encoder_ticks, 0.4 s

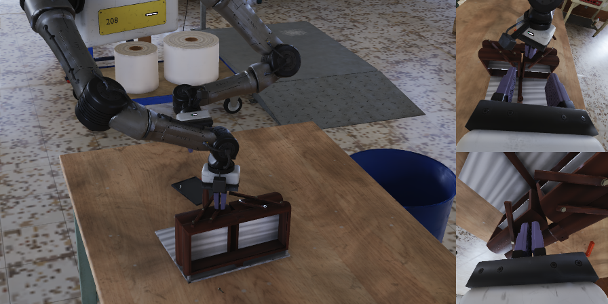R joints 61 6 -104 72 65 -67 116, 468 35 180, 0 0 -100, 65 76 0, 5. L joints 34 37 -108 126 -47 -83 -83, 308 80 274, 90 -25 -36, -27 -96 0, 54. Torso joints 584. Base. Camera 1778 -905 1174, -71 52 -46, 58 81 2
2741,2114,867,2869,2793,1285,3366,5,2436,2472,814,3476,1511,1100,1100,54,584,0,0,2048

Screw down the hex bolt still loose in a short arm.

2705,2117,925,2867,2743,1246,3781,19,2437,2473,814,3478,1511,1100,1099,54,583,0,0,2048
